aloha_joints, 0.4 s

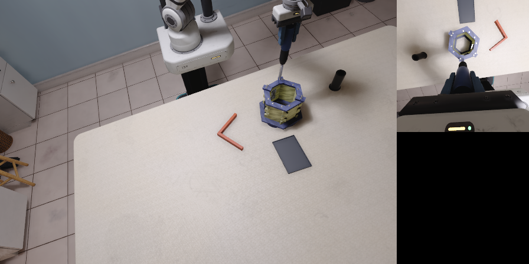R joints -43 16 102 -4 63 44, 428 323 338, 4 -4 -100, 0 -100 4, 34. Torso joints 515. Base. Camera 1062 -42 937, -53 -2 -85, 23 96 -17
[-0.749, 0.275, 1.777, -0.068, 1.095, 0.774, 0.31, 0.515, 0.000, 0.000, 0.000]

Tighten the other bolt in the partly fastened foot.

[-0.721, 0.254, 1.802, -0.027, 1.067, 0.725, 0.18, 0.515, 0.000, 0.000, 0.000]
